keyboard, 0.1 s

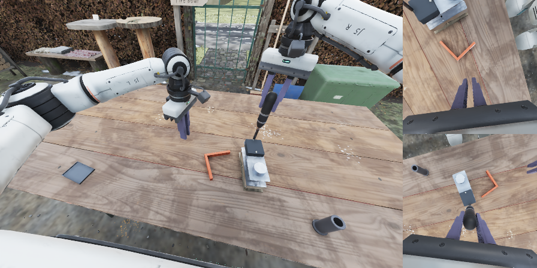R 235 284 401, 0 100 -1, -83 0 56, 33. L -63 389 362, 0 100 1, -42 1 -91, 14. Base. Head 9 47. Camera 587, 0 73 68, 100 0 0

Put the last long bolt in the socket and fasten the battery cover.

R> x33
